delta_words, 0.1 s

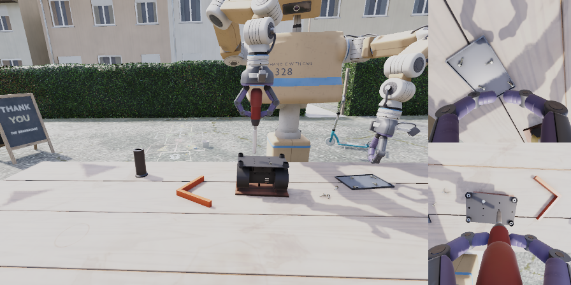R 122 124 677, -1 100 3, -100 -1 6, 23, tips 0 -21 130, 0 19 130. L 509 283 688, -19 98 -6, -39 -13 -91, 8, tips 0 13 130, 0 -12 130. Base. Camera 366, -1 28 96, 100 2 0

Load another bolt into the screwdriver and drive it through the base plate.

R down 1 tipaway 0 close 14t500513493i500478485 L right 10 down 14 away 4 tipnear 2 cw 21 tipright 4 open 1t500500500i500499500 B500500500
